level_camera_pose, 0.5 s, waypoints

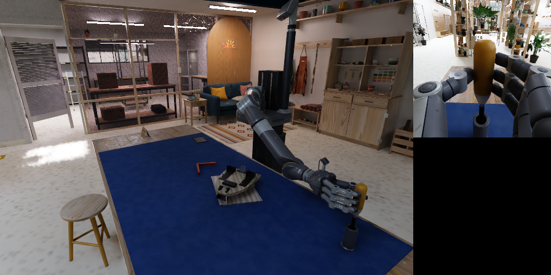R 523 478 686, 50 -2 -87, -87 1 -50, 28, tips 0 -24 174, 30 27 178, 0 27 178, -30 28 178. Base. Camera 690, -1 33 94, 100 2 0
R631619421550498413413501450028t500500500i500500500m500500500r500500500 B500500500

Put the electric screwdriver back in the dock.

R631633422550498413413501450013t500523491i500485495m500486496r500486496
